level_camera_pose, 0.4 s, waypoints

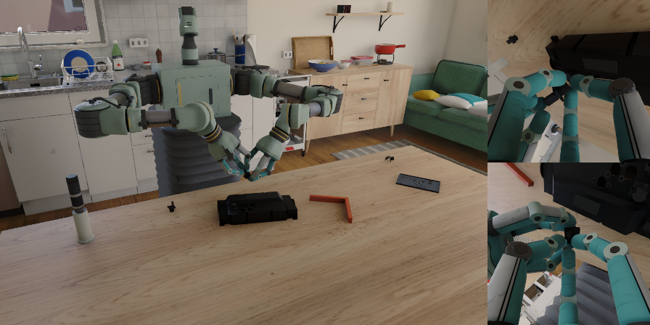R -8 472 1012, 53 80 26, -84 47 26, 10, tips 0 -13 147, 11 6 147, -11 6 147. L 21 512 1025, -55 80 -25, 73 60 33, 10, tips 0 11 143, 13 -4 144, -13 -4 144. Base. Camera 625, 0 41 91, 100 1 0
R498618503553580526416547526010t500500500i500500500m500500500 L505628506445580475573560533010t500500500i500500500m500500500 B500500500

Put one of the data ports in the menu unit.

R499619503553580527416547525011 L505628506445580475573560533000i493501497m507501497
